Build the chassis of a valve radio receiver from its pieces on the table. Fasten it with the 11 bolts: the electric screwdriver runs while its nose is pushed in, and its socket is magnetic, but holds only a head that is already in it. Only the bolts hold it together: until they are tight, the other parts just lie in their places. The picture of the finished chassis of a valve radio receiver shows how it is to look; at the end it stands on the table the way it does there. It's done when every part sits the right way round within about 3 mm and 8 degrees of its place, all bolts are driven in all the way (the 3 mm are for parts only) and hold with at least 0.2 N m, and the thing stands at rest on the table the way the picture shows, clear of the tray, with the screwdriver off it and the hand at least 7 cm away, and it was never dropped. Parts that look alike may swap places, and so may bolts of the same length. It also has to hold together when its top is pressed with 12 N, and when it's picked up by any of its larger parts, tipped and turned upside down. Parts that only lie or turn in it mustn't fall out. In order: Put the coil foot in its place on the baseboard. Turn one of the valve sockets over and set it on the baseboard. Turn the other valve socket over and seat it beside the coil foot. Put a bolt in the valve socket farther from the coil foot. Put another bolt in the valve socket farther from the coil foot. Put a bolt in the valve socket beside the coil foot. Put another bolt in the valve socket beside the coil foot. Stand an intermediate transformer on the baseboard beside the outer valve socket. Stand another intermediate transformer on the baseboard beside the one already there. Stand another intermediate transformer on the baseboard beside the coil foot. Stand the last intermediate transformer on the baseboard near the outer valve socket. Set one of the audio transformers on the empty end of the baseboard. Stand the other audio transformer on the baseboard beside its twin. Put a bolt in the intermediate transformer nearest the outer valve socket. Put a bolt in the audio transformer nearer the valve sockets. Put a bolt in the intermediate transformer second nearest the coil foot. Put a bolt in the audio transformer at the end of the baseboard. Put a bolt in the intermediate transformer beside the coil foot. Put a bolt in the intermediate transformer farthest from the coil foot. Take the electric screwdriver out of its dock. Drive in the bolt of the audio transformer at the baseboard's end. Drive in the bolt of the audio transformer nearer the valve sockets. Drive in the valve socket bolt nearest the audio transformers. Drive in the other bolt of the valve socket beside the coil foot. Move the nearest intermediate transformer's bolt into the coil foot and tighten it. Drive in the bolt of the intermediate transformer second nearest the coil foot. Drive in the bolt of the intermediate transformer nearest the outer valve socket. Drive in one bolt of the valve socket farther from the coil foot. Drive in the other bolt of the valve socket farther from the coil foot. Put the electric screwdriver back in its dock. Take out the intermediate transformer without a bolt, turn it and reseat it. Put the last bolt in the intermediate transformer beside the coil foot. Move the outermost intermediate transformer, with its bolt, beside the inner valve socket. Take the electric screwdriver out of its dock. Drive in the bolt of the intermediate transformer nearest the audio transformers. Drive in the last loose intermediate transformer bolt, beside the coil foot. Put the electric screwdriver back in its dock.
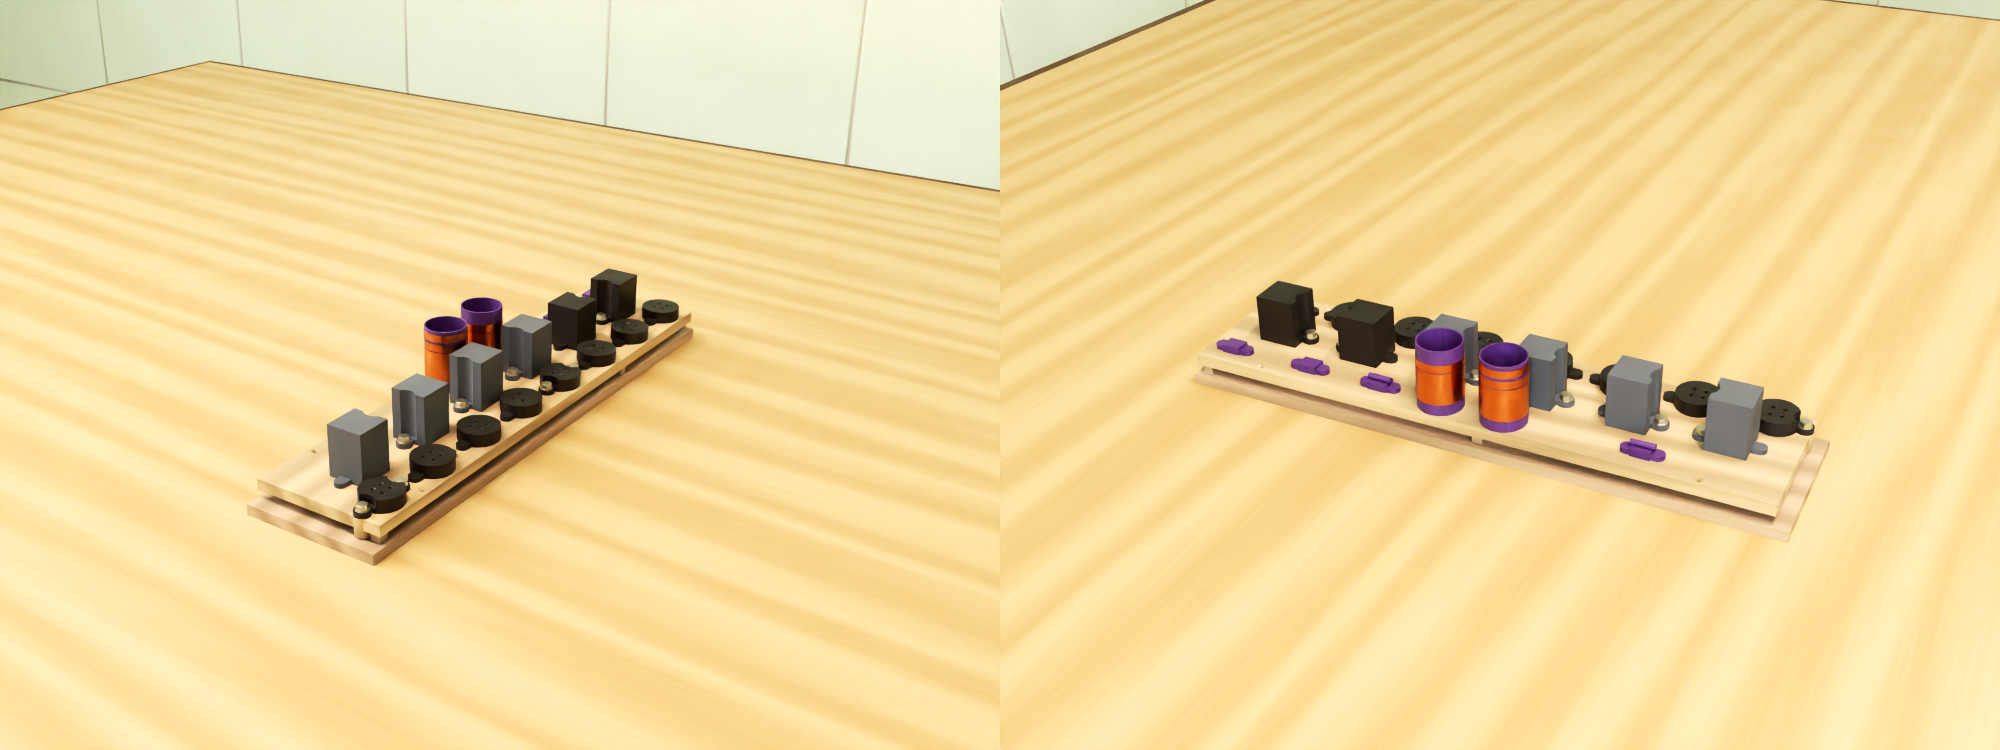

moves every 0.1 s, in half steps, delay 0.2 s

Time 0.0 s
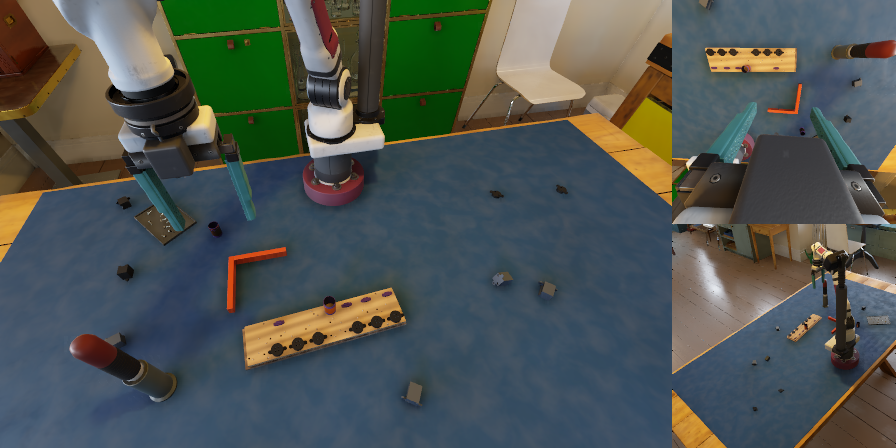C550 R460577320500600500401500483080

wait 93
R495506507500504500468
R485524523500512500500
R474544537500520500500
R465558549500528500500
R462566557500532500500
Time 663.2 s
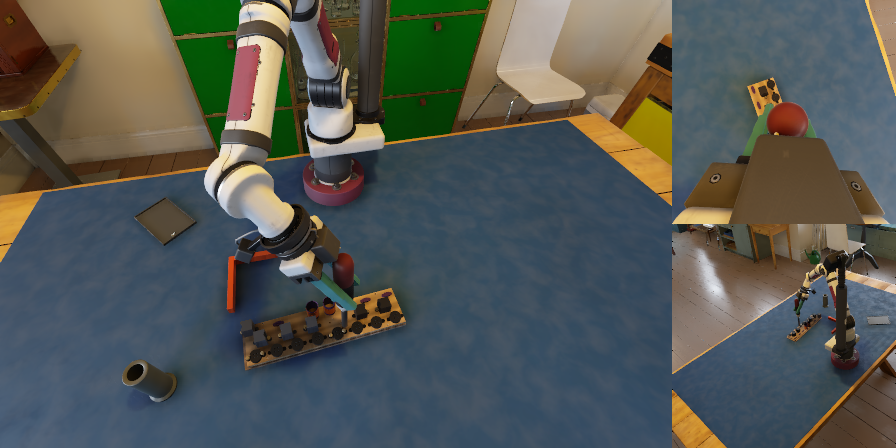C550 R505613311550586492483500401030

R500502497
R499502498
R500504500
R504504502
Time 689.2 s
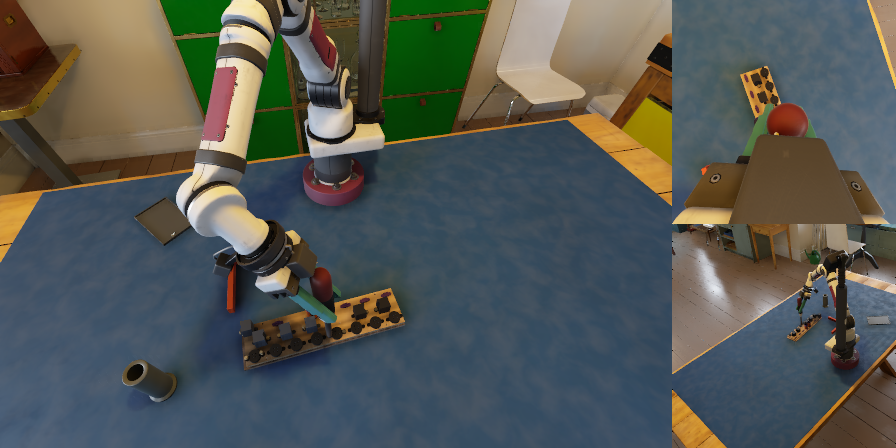C550 R498616307550586492483500401030

hold
hold
R502506499
hold
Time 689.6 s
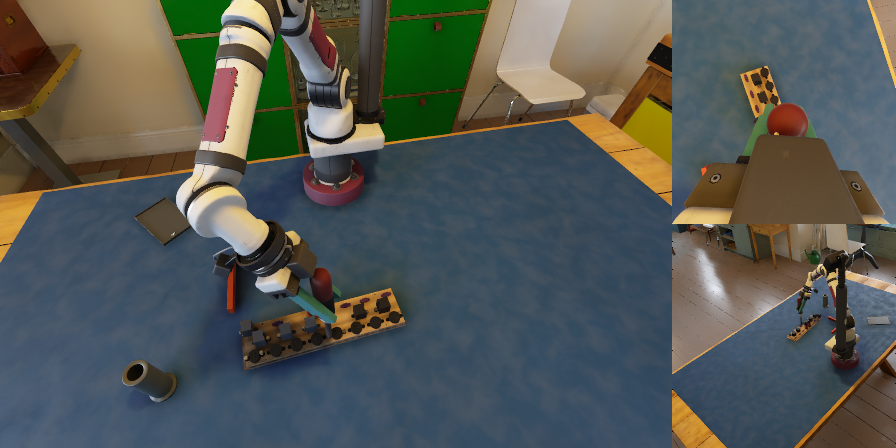C550 R498616307550586492483500401030

hold
R500506500
hold
hold
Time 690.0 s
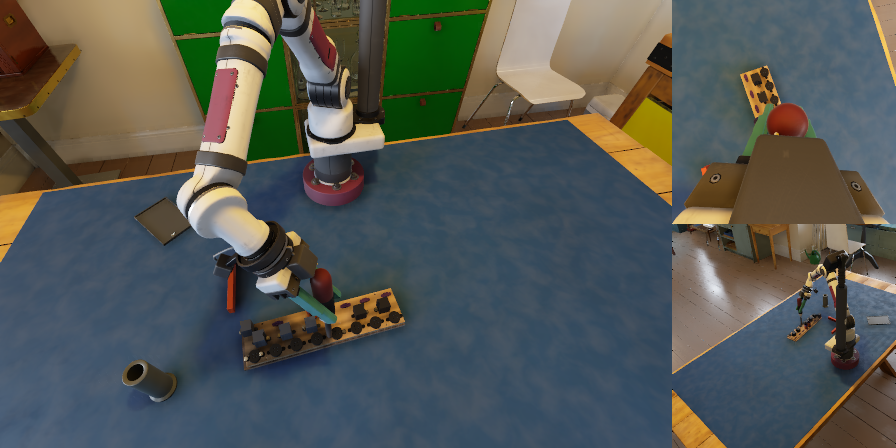C550 R498616307550586492483501401030

hold
R502506499
hold
hold
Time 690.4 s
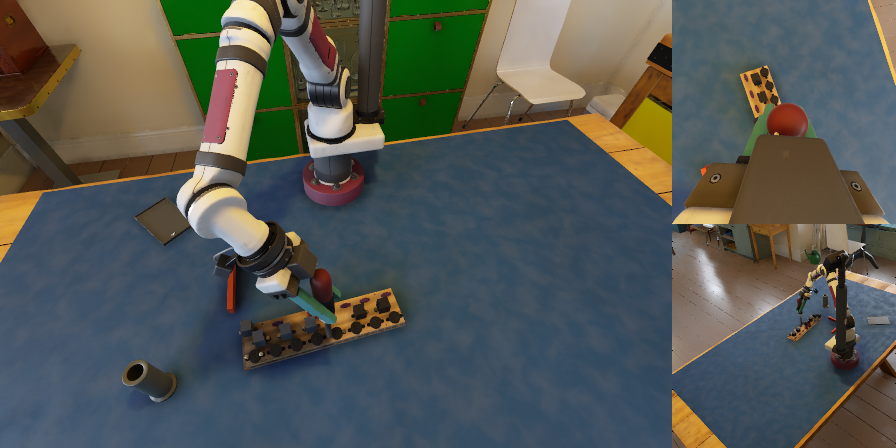C550 R498616307550586492483501401030

hold
R501506502
hold
R502506499
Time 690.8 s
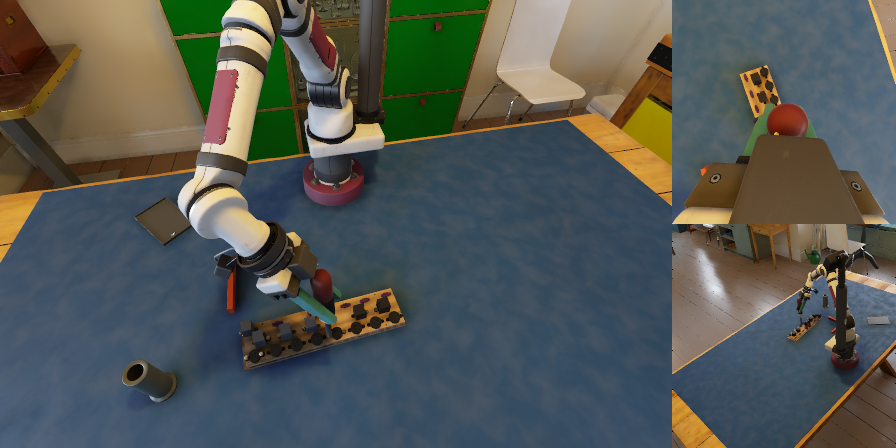C550 R498617307550586492483501401030

R502506499
hold
R500506500
hold
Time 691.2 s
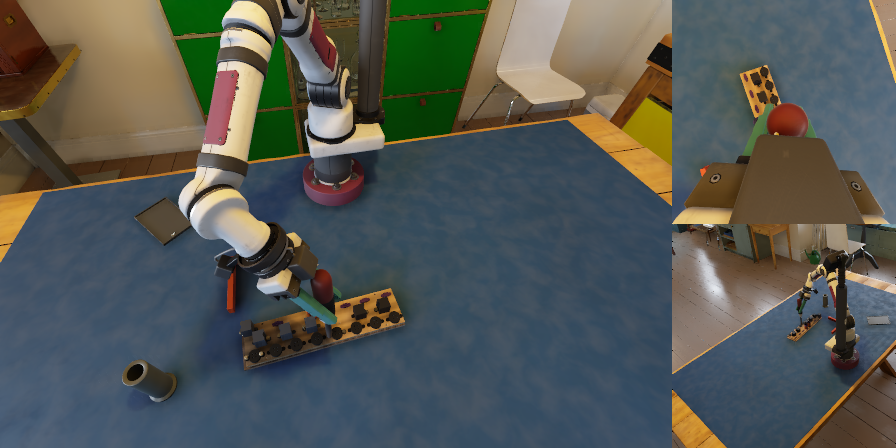C550 R498617307550586492483501401030

R500508500
hold
hold
R500506500
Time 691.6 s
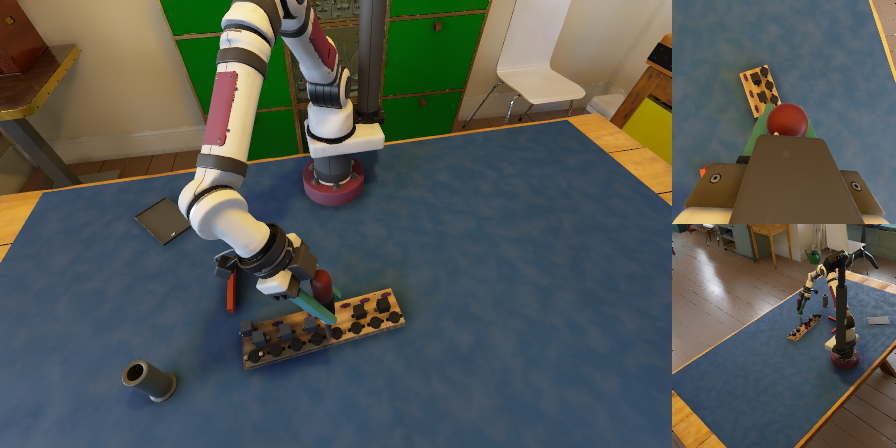C550 R498617307550586492483501401030

hold
R500502500
R500498500
R500498500
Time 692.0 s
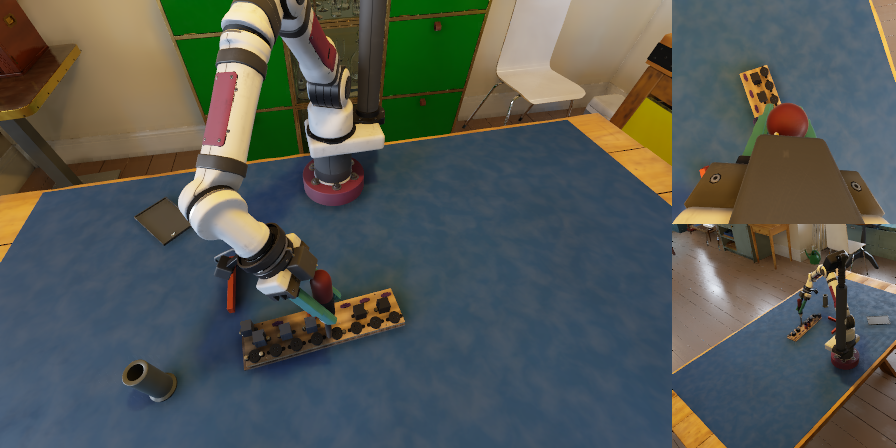C550 R498617307550586492483500401030

hold
hold
hold
hold
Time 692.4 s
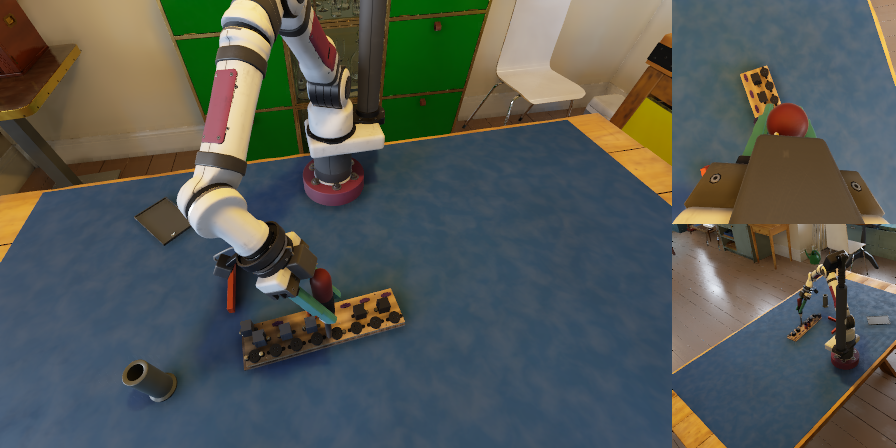C550 R498616307550586492483500401030

hold
hold
hold
hold
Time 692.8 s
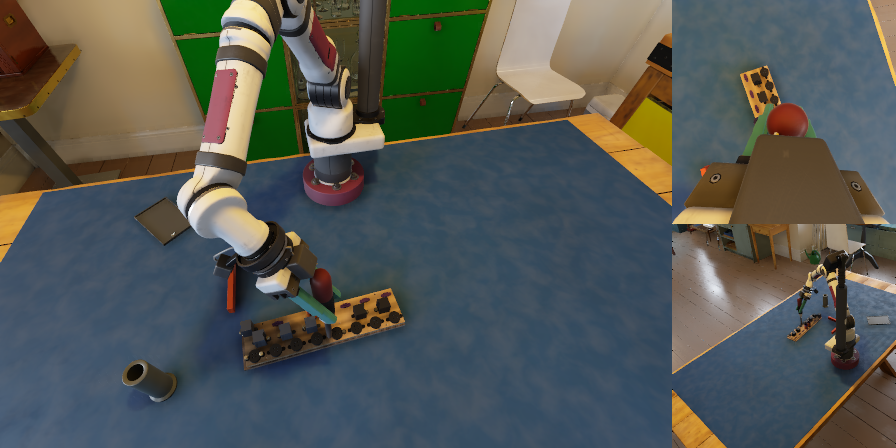C550 R498616307550586492483500401030

R497502500
R494502499500500497500
R487500497502500490500
R478500495504500483500
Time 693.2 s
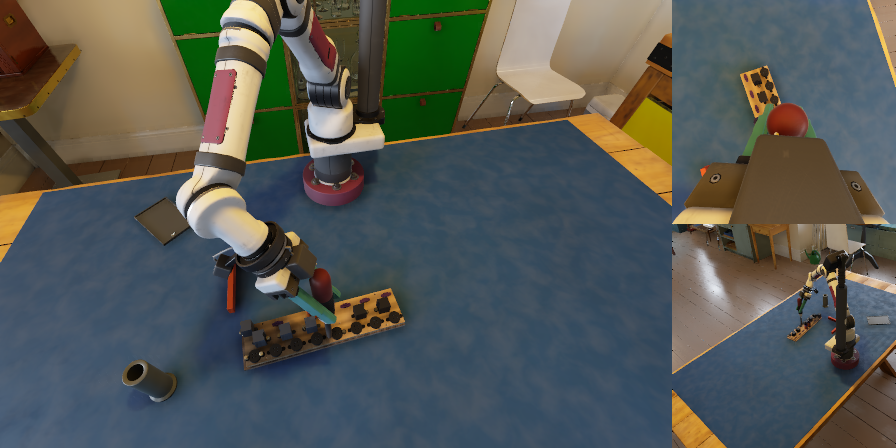C550 R497616307551586492483501401030

R471502493507500476500
R467502491507502474500
R464504491508502472500
R464508491507500471500
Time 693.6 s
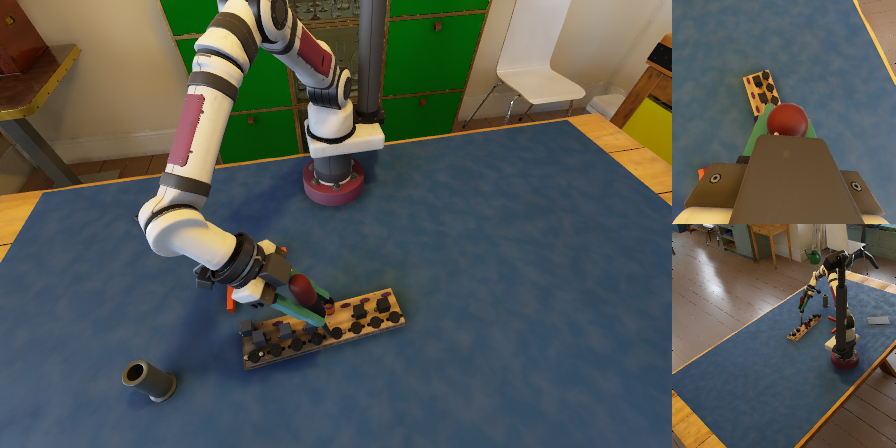C550 R492616306564577495484507402030

R471506493505500478500
R481504492503502485500
R491502495
R497498497
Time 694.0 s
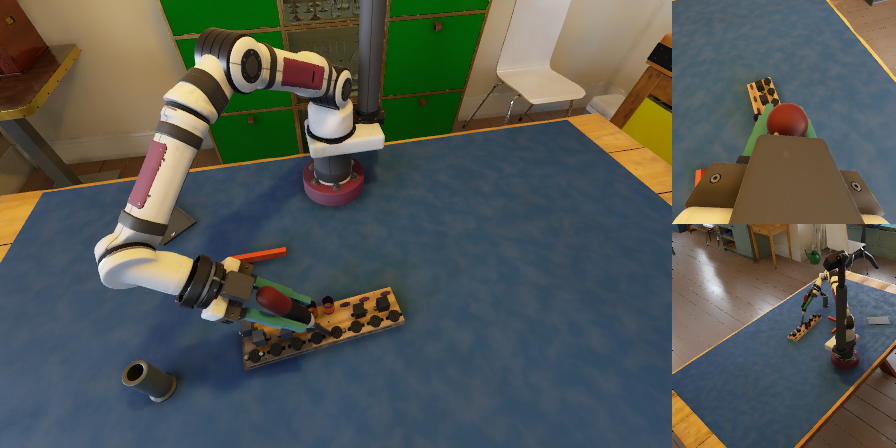C550 R486617305578563499486516402030

R497494497498500501500
R496488495
R496470498
R492448499
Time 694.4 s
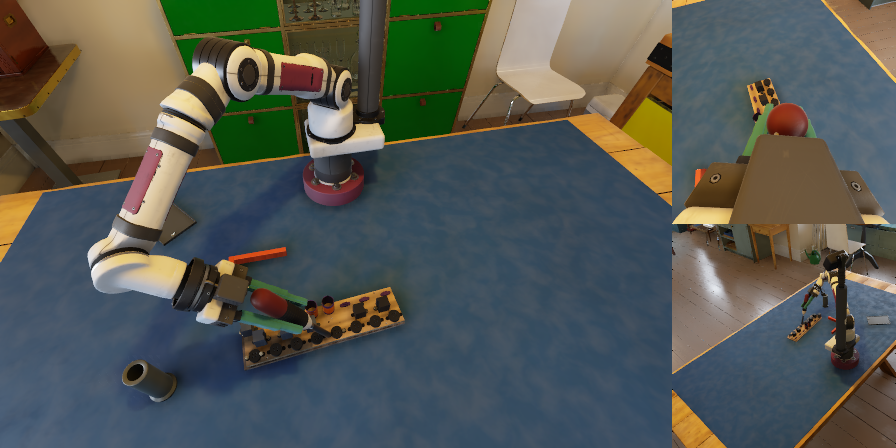C550 R485616304579561499486517402030

R493440504498500510500
R498446510493500524500
R501464514493500532500
R503482516492500535500
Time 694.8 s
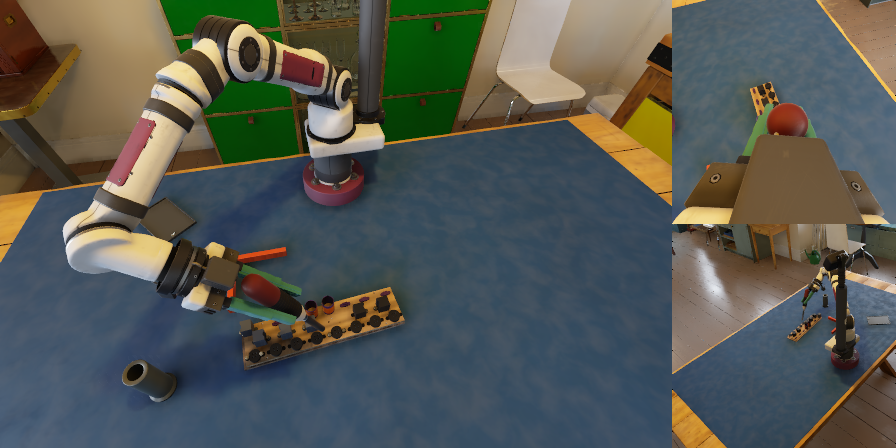C550 R484606304575566498485514402030

R501504514492500535500
R501522514491498533500
R502536512493498524500
R501542504499500511500
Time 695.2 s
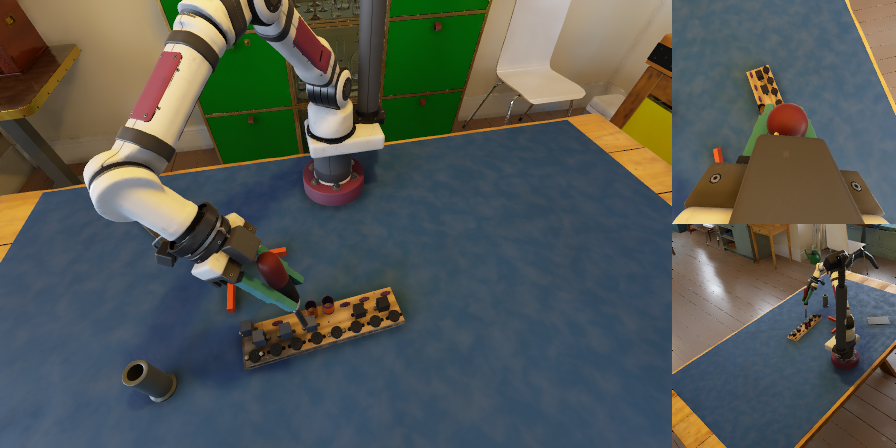C550 R484605307556583493482503402030

R498532501
hold
hold
R500498500
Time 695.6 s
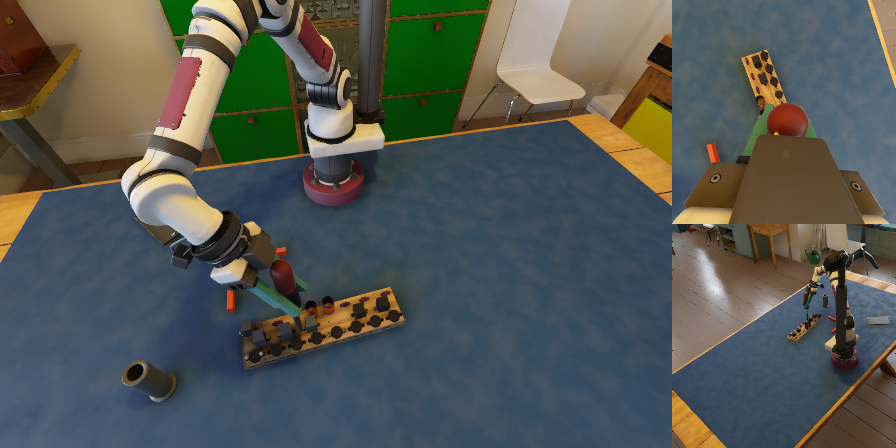C550 R484612309549587492483501402030

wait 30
R501500504
R502502509
R503502510
R505502509
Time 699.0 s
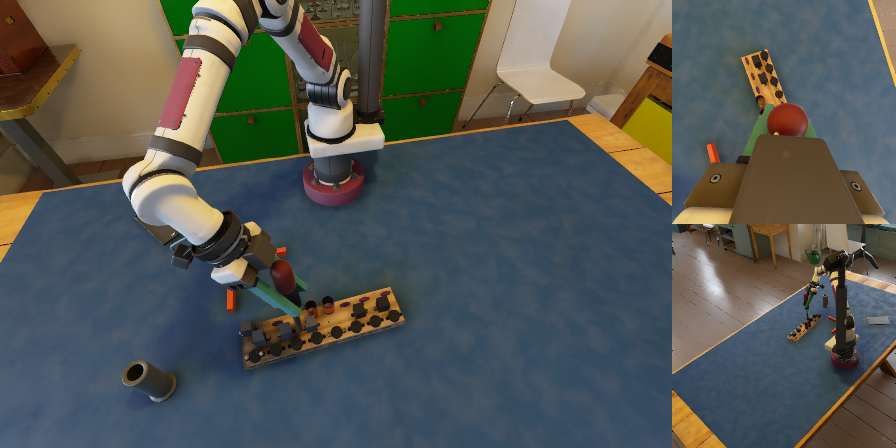C550 R484613309549587492483501402030

R504502505
R504502502
R504502502
R501504502
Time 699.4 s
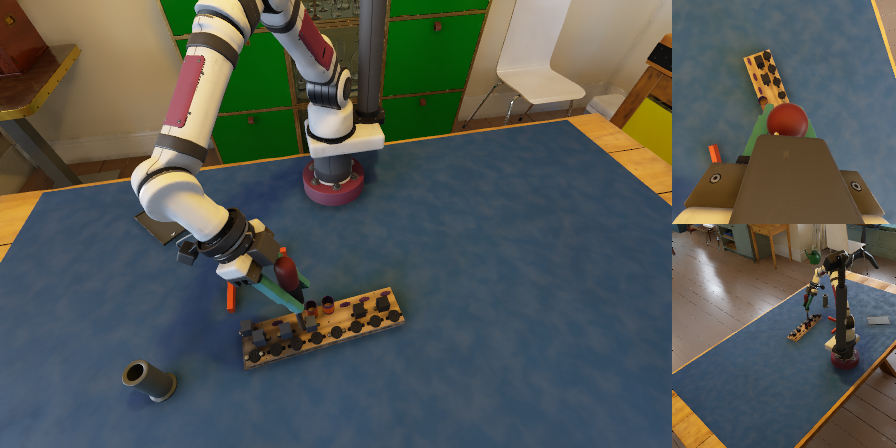C550 R485613311549587492483501402030

R497504500
R496504498
R499502498
R502502499
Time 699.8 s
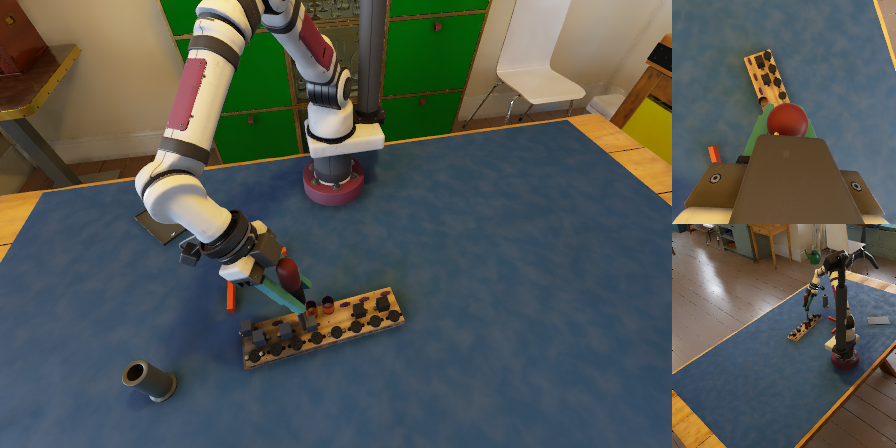C550 R485614311549587492483501402030

R503502500
R503502503
R501502504
R497502503
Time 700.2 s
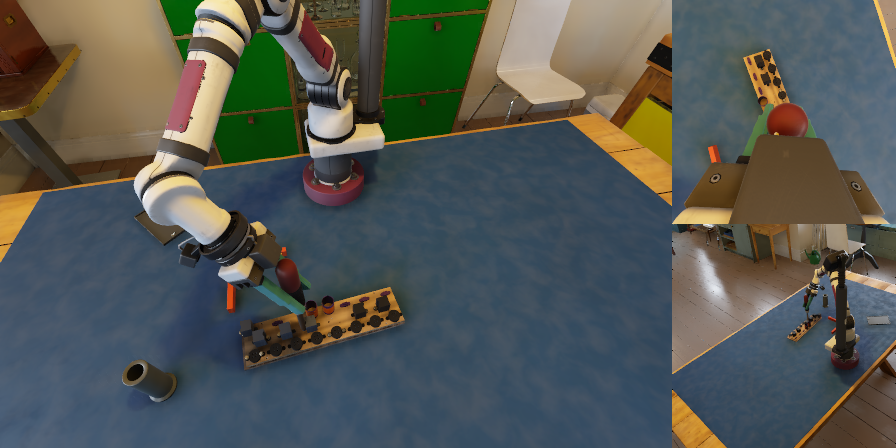C550 R486614311549587492483501402030

hold
R497500497
R502498496
R503496497
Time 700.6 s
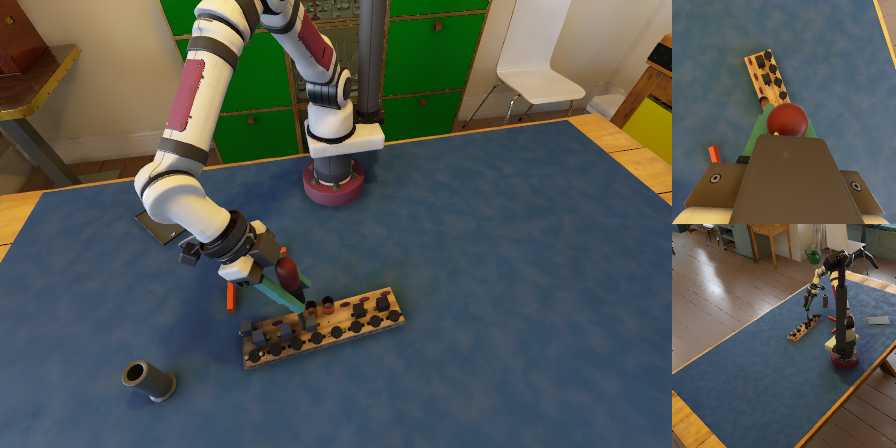C550 R485615311550586492483501402030

hold
R500500500
R500504500
R500504500
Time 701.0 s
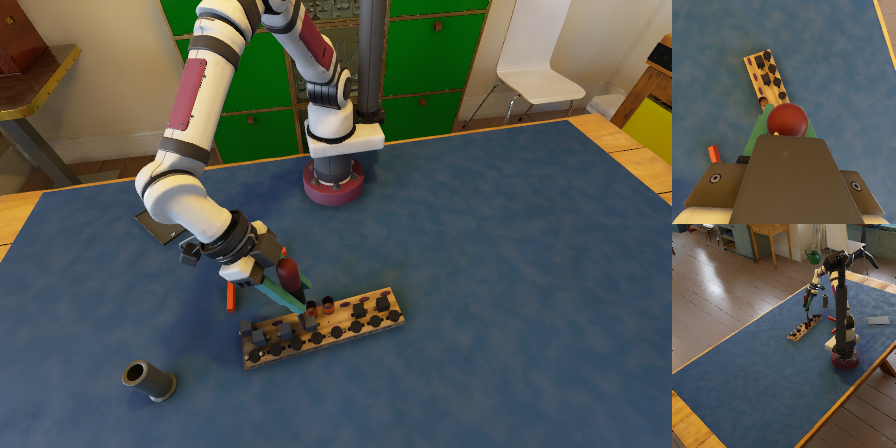C550 R486614311549587492483501402030

R500506500
R500508500
hold
hold
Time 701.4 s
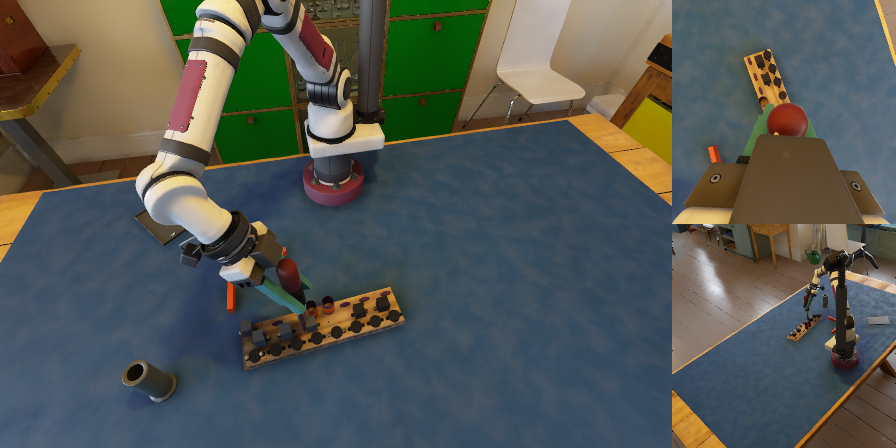C550 R486615311549587492483501402030

R500506500
hold
hold
hold
hold
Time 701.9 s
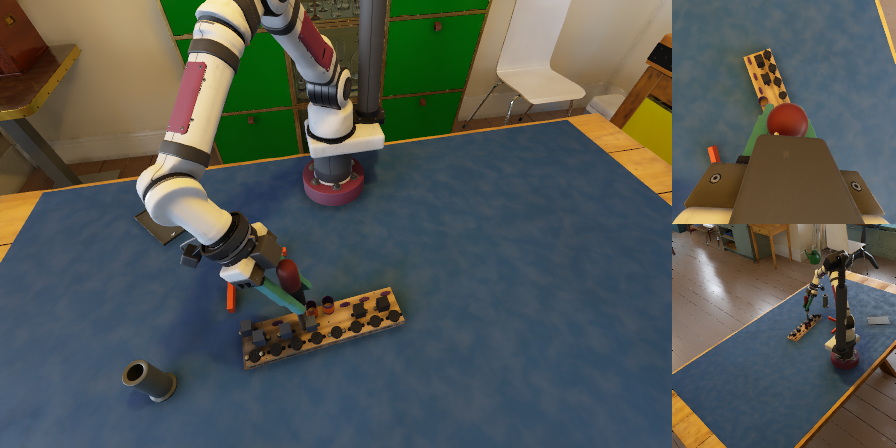C550 R486615311549587492483501402030

hold
hold
hold
R500506500
hold
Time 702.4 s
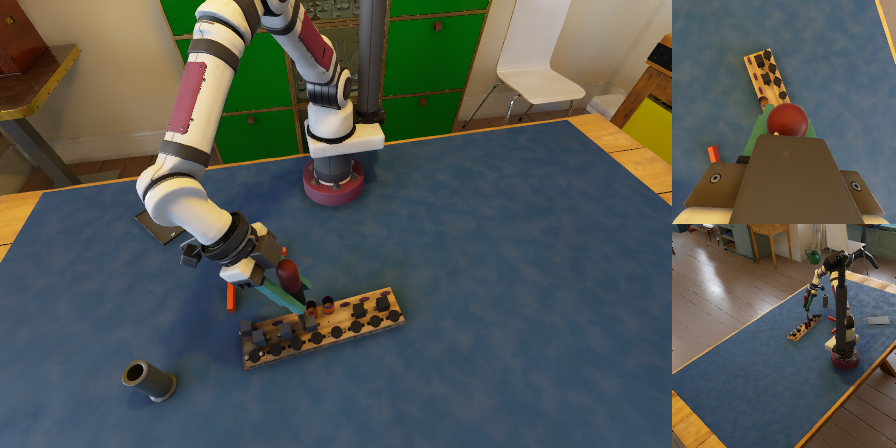C550 R486615311549587492483501402030

R502506499
R503508500
hold
R500506500
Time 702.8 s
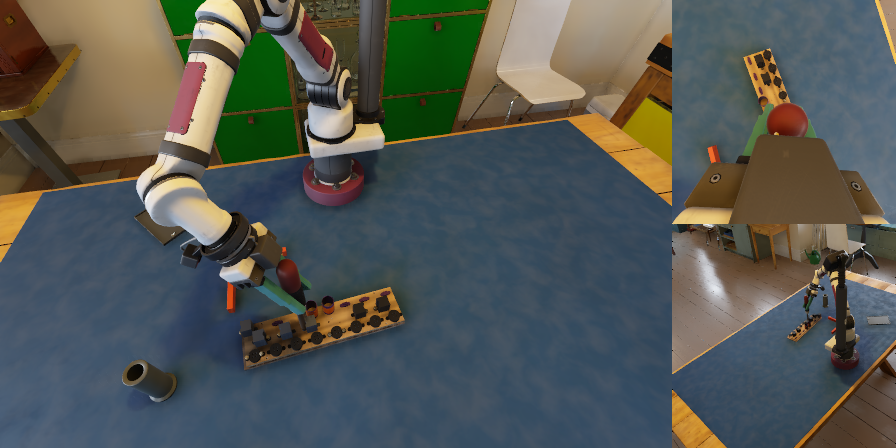C550 R486615311549587492482501402030

hold
hold
R502508499
hold
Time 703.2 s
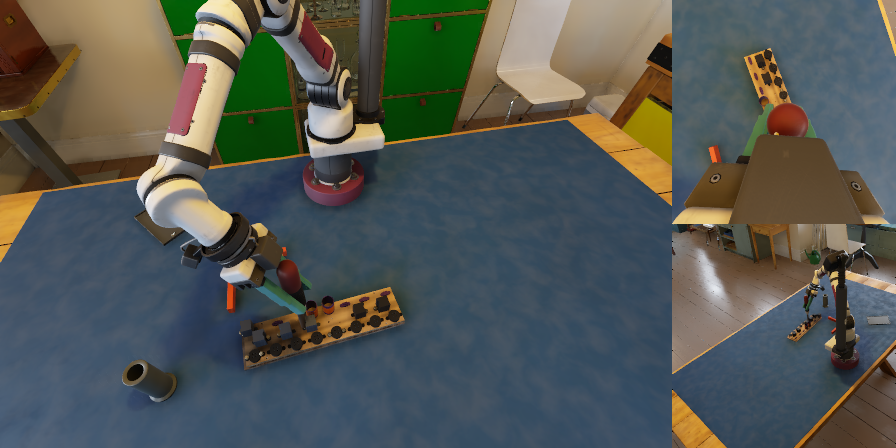C550 R486615311549587493482502402030

R500498500500500500500
R500498500497500500500
hold
R502504499
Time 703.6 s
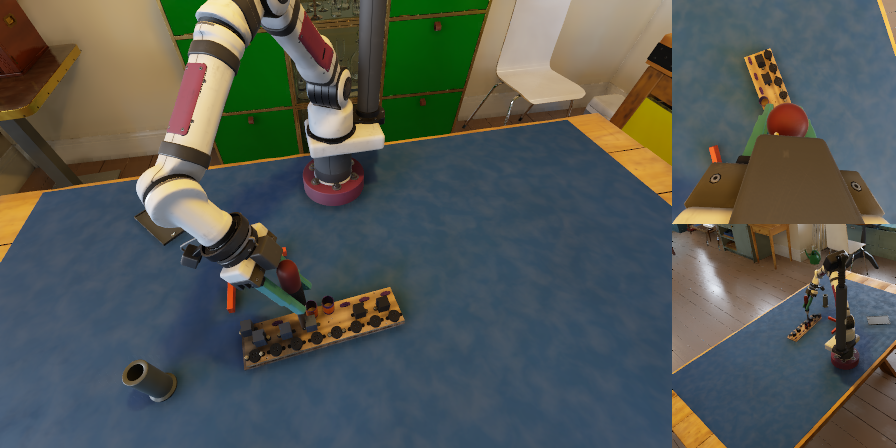C550 R485615311549587493482502402030

hold
hold
hold
R503502497497498500500
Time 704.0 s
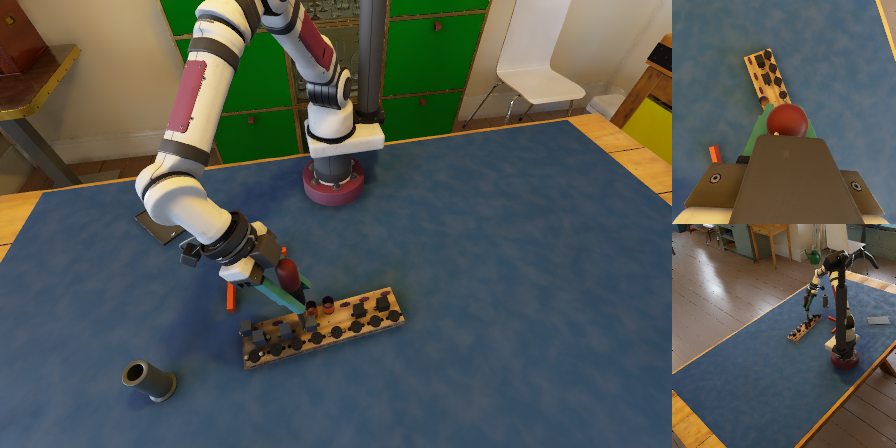C550 R486615311549587493482502402030

R503500497494498499500
R503500497
hold
hold
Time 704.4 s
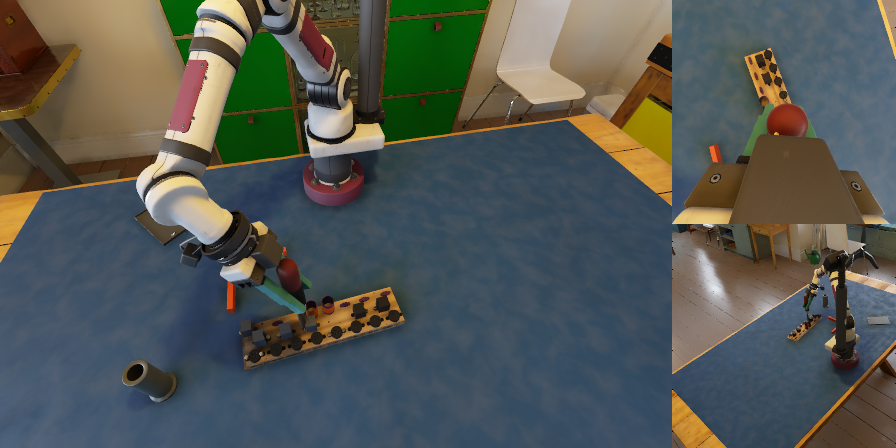C550 R486615311548587493483501401030

hold
hold
hold
R500504497
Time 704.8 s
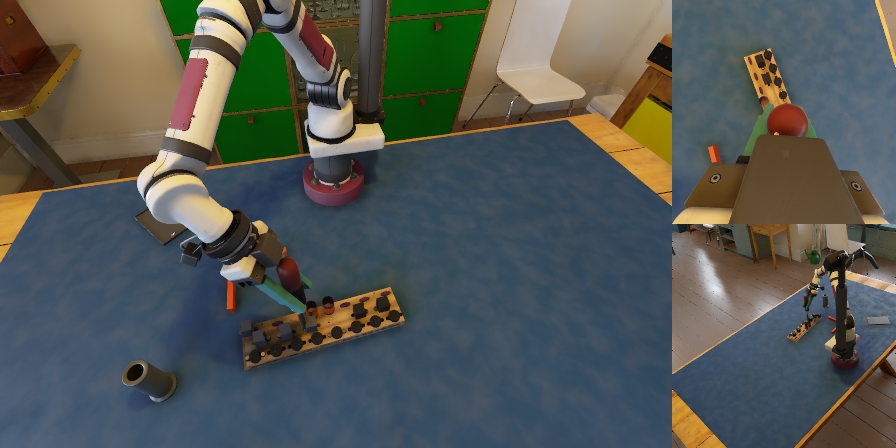C550 R486614311549587492483501401030

R500502500
R498498494496500501500
R497498500500502500500
hold
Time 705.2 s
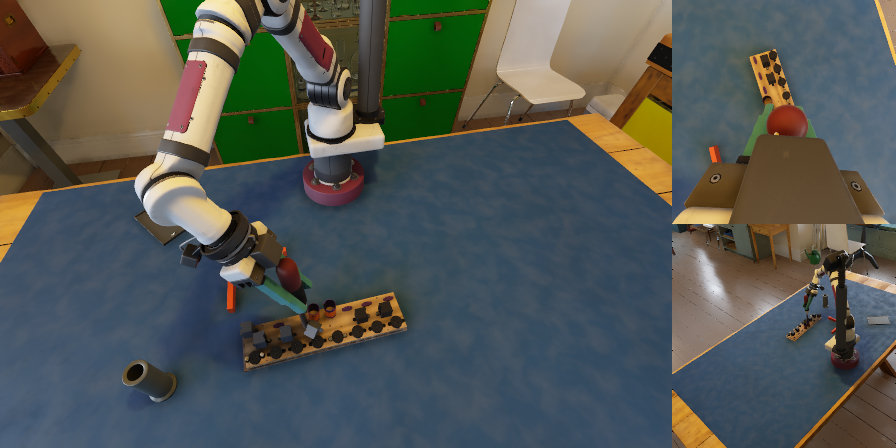C550 R486614311550586492483501401030

hold
hold
hold
R501500502501500502500
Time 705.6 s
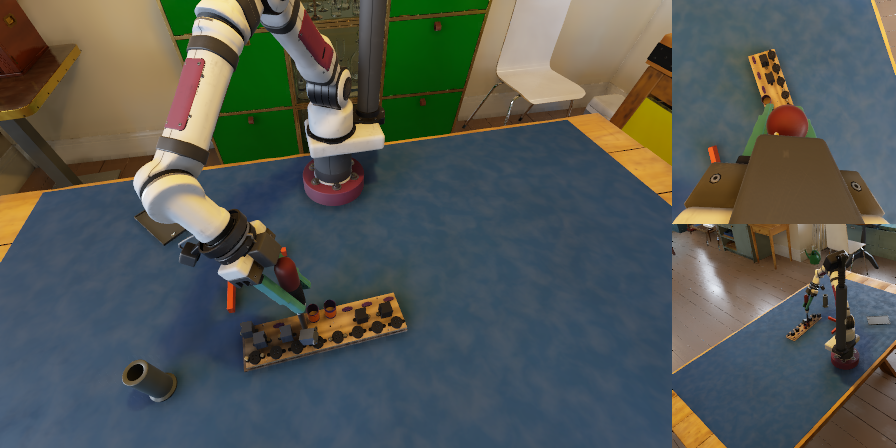C550 R486614311550586492482500402030

hold
hold
hold
hold
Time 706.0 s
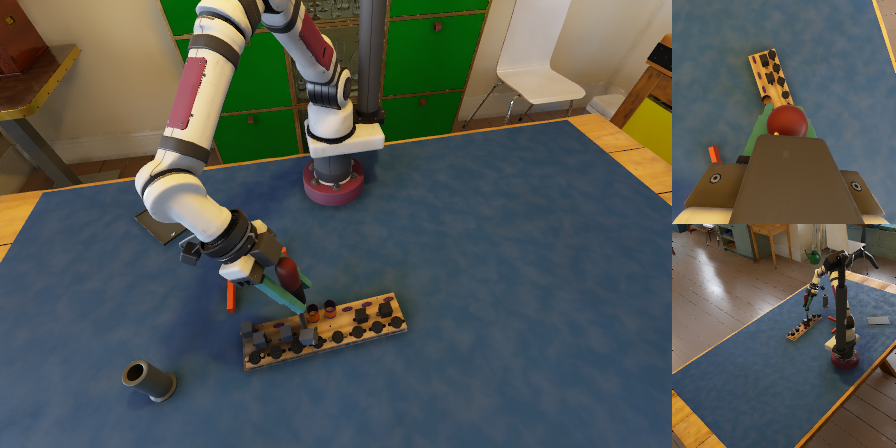C550 R486614311549587492482501402030

hold
hold
hold
hold
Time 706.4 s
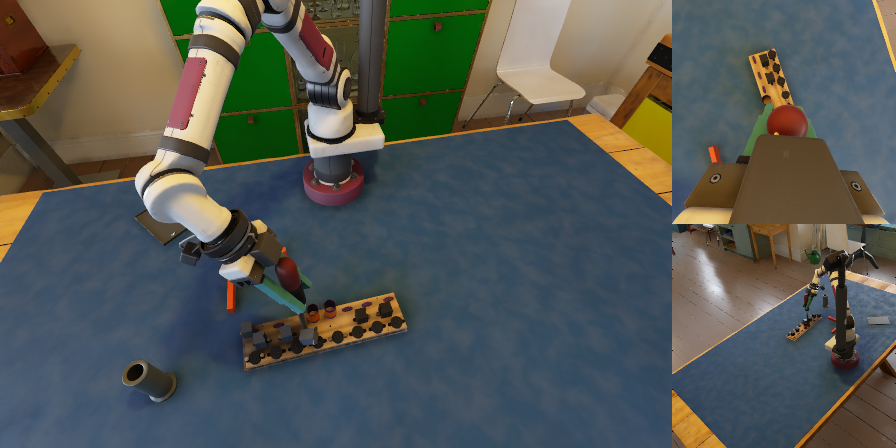C550 R486614311549587492482501402030

hold
hold
hold
hold
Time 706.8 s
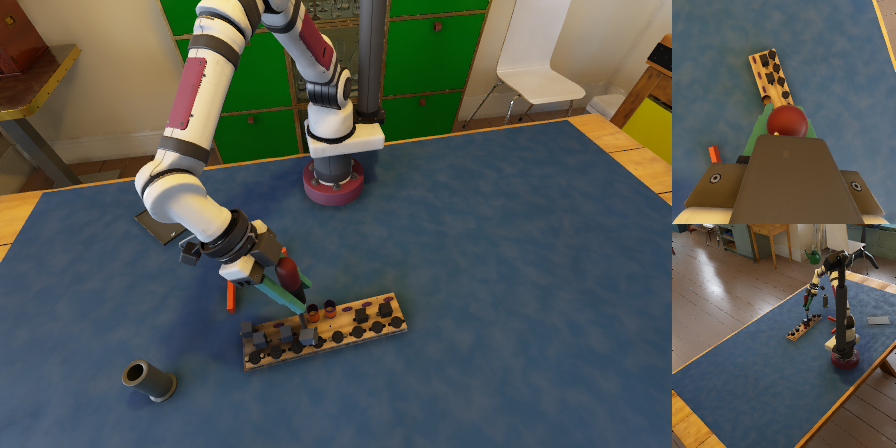C550 R486614311549587492482501402030

hold
hold
hold
hold
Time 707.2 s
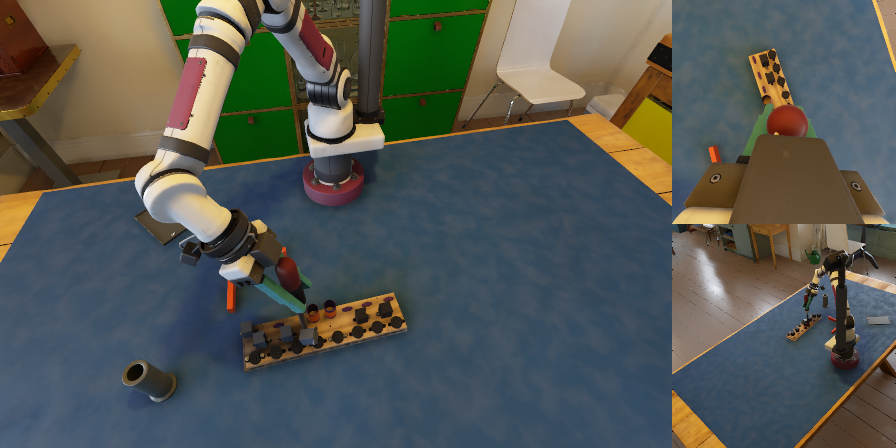C550 R486614311549587492482501402030

hold
R500498500
R500492500
R498486501
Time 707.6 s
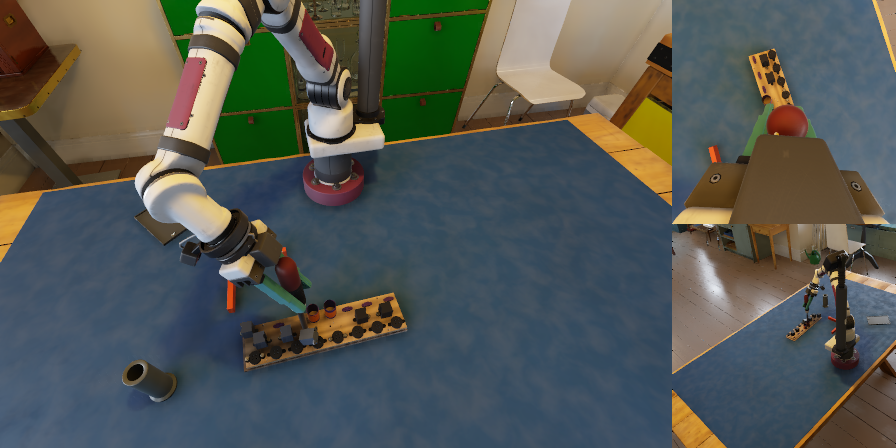C550 R486614311549587492482501402030

R498484501
R498486501
R500488500
R500492500
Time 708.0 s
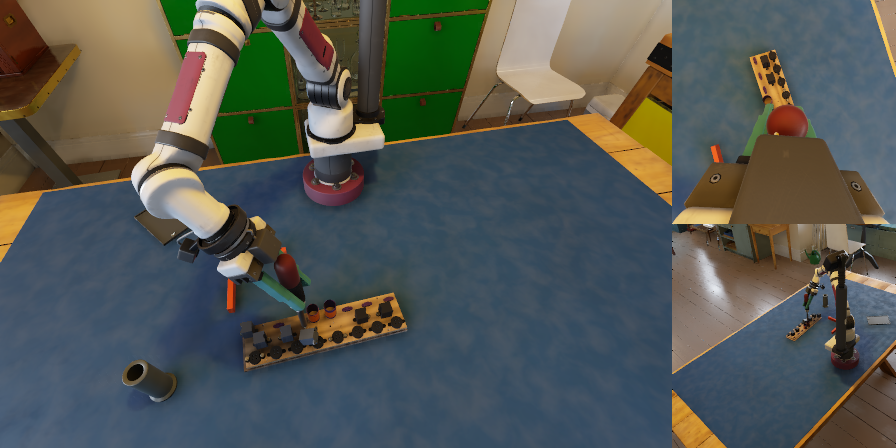C550 R486612311549587492482501402030

hold
hold
hold
hold
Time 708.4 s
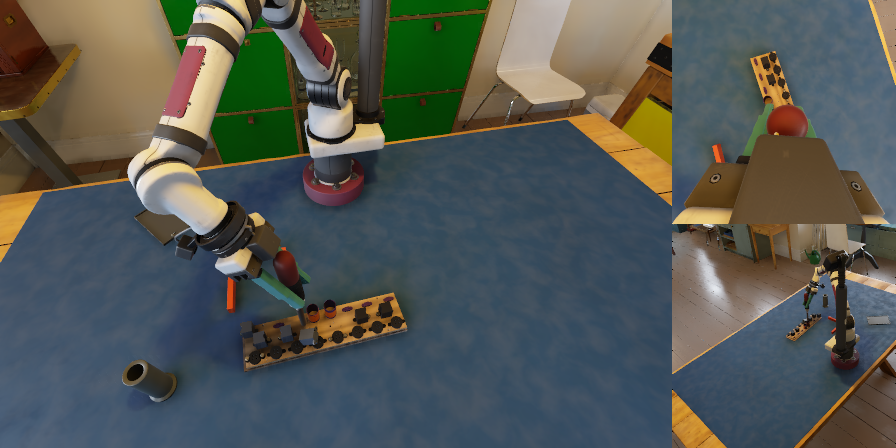C550 R486610311549587492482501402030

hold
hold
hold
hold
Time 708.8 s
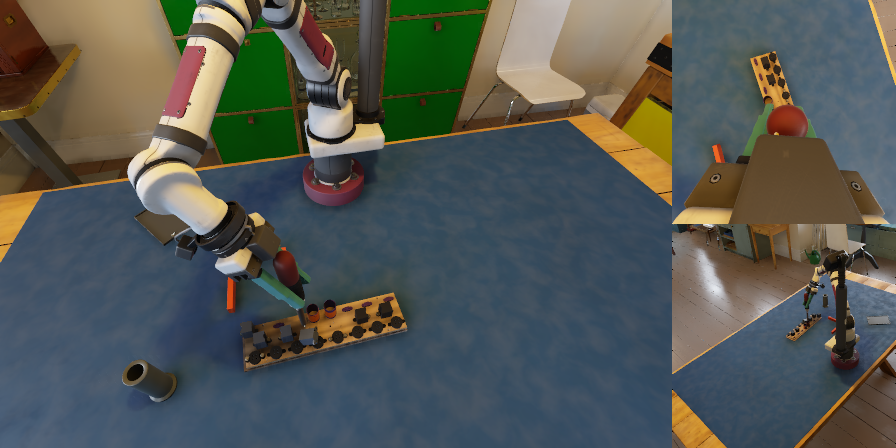C550 R486610311549587492482501402030

hold
hold
hold
hold
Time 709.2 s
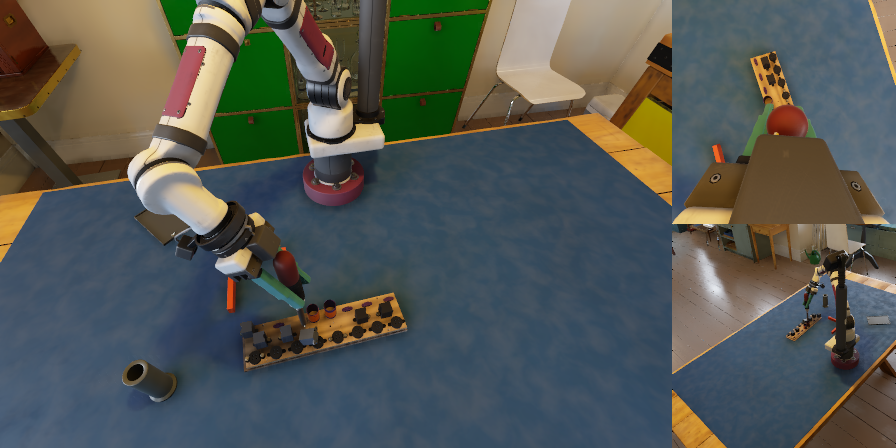C550 R486611311549587492482501402030

hold
hold
hold
hold
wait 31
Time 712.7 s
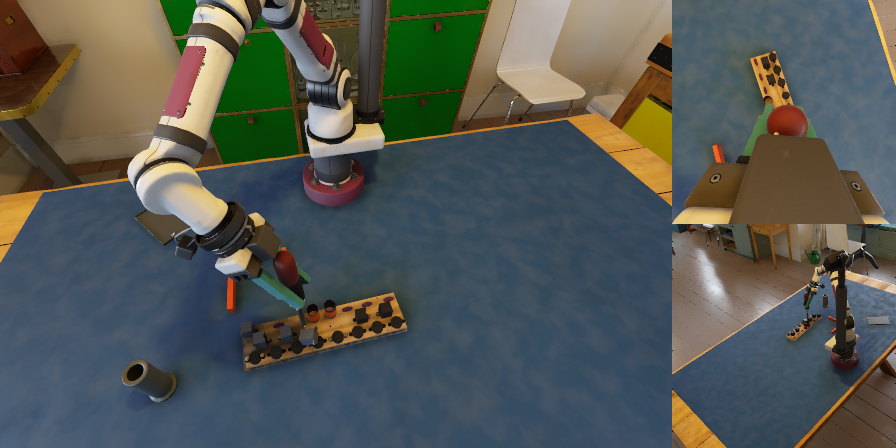C550 R486610311549587492482501402030

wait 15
R500492500
R500476500
R500460500
R504448499
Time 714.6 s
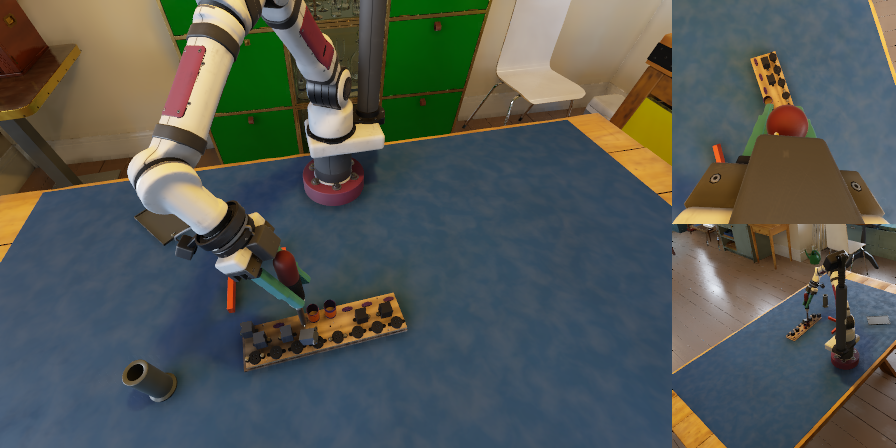C550 R486610311549587492482501402030

R511442501
R524448507500500503500
R529462510
R519500508
